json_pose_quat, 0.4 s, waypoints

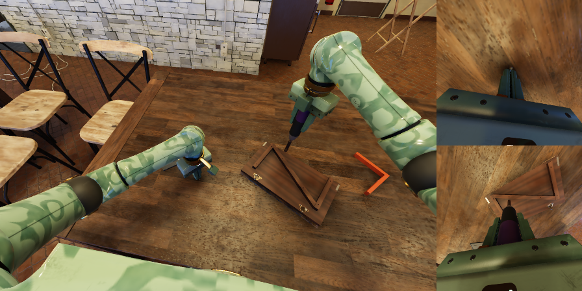R 553 -167 998, -1 0 -100, -71 -70 0, 33. L 440 144 780, 0 0 -100, -72 69 0, 2. Base. Camera 130 12 1395, 60 10 -79, 16 -99 0
{"right": {"position": [0.553, -0.167, 0.998], "rotation": [0.001, 0.923, -0.385, -0.003], "gripper": 0.033}, "left": {"position": [0.440, 0.144, 0.780], "rotation": [0.002, 0.392, -0.920, -0.001], "gripper": 0.002}, "base": [0.000, 0.000, 0.000]}

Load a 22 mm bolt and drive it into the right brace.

{"right": {"position": [0.553, -0.167, 0.999], "gripper": 0.023}, "left": {"position": [0.441, 0.144, 0.845], "rotation": [0.001, 0.392, -0.920, -0.001], "gripper": 0.000}}
